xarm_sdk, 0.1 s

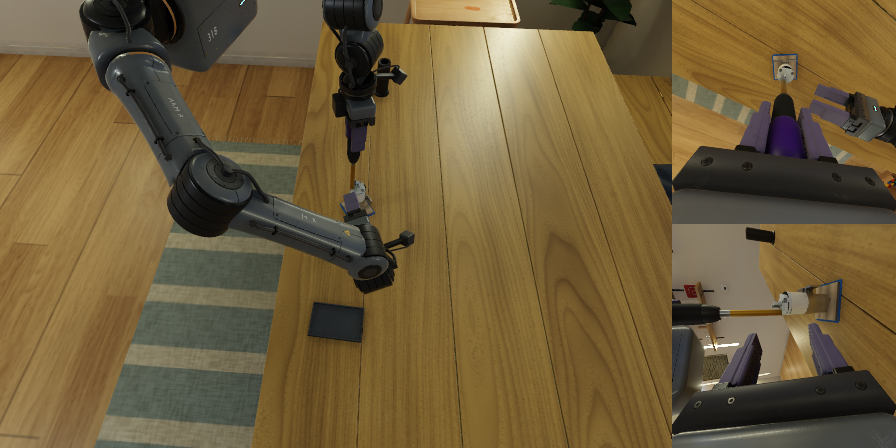R 437 -171 110, -46 83 -31, 38 -13 -92, 60. L 405 -93 249, 0 0 -100, 57 -82 0, 35. Base. Camera 617 -759 918, -21 54 -81, 93 36 0
right.set_servo_cartesian([436.6, -170.8, 110.2, -108.5, -14.7, 33.6])
right.set_gripper_position(540)
left.set_servo_cartesian([405.1, -93.4, 249.1, -180.0, 0.1, 34.5])
left.set_gripper_position(313)
base.move(0.0, 0.0, 0.0)

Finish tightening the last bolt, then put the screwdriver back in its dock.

right.set_servo_cartesian([436.7, -170.9, 110.3, -108.4, -14.7, 33.6])
left.set_servo_cartesian([405.4, -93.5, 248.9, -180.1, 0.0, 34.5])
left.set_gripper_position(228)
base.move(-0.1, 0.1, 0.0)
